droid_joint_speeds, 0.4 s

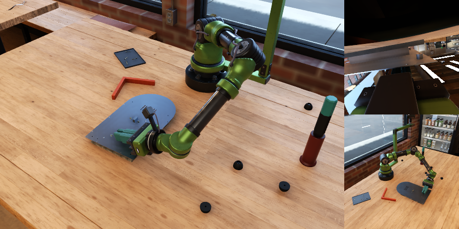R joints -54 76 -52 82 -41 76 -81, 473 -23 49, 7 -95 -29, 100 8 0, 6. Camera 968 527 720, -63 -45 -63, -58 81 0

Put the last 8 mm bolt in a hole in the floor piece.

[0.01, 0.02, 0.01, -0.01, 0.00, 0.00, 0.01, 1.00]
